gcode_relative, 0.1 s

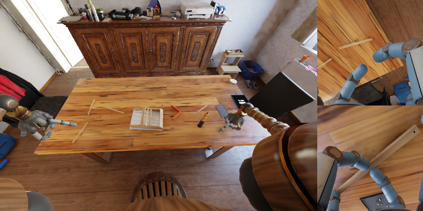R 516 -757 18, -1 -1 -100, 93 36 -1, 8, tips 0 -14 162, 121 0 174, 0 13 163, -121 0 174. L 518 625 318, 0 0 -100, -100 -9 0, 22, tips 0 21 163, 146 0 157, 0 -21 163, -146 0 157. Base. Camera 109 -11 987, 61 -9 -79, -14 -99 0

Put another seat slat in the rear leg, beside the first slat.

T1 G91 G1 X1.4 Y1.8 Z6.0 A-0.1 B-0.4 C-0.5 S0.0
T2 G91 G1 X0.0 Y0.0 Z0.0 A0.0 B0.0 C0.0 S22.8
